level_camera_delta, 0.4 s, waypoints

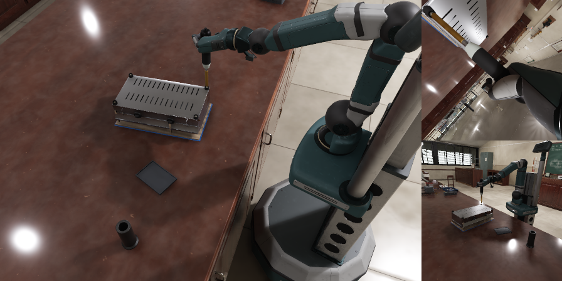R -51 658 986, -47 13 87, -86 13 -49, 0, tips 35 61 104, 20 35 71, 6 34 71. Base. Camera 944, -1 78 63, 100 1 0

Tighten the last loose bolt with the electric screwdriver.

R500503500499500500500t499503498i501511484m501509485 B500500500
